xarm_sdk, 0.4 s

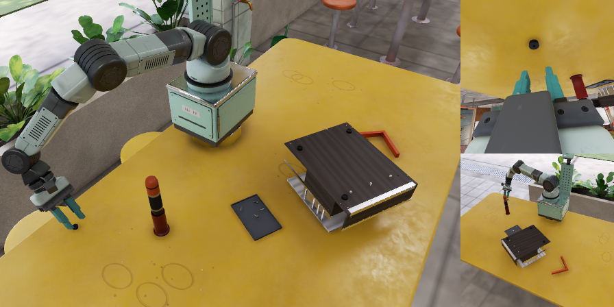R -55 -606 58, 55 3 -83, -4 100 1, 31. Camera 673 -879 911, -42 60 -68, 82 57 0
arm.set_servo_cartesian([-54.7, -606.3, 58.4, 179.5, 33.6, -178.0])
arm.set_gripper_position(285)

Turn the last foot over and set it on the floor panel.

arm.set_servo_cartesian([-74.8, -605.5, 41.1, 180.0, 34.0, -179.8])
